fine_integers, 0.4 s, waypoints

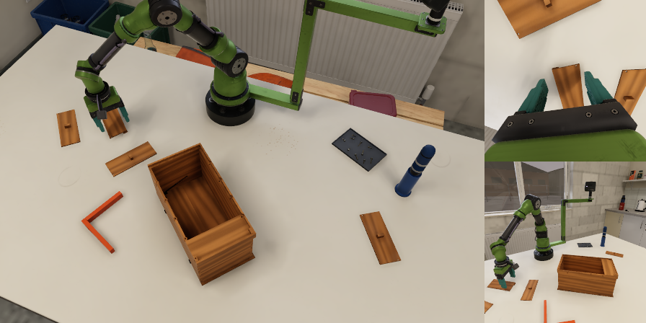R 237 -308 51, -6 4 -100, 74 -67 -7, 72. Camera 871 370 1014, -54 -20 -82, -36 93 1
23726,-30756,5063,-28133,-12520,523,7186

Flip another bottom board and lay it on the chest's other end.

24836,-29770,1471,-28108,-12533,497,7186
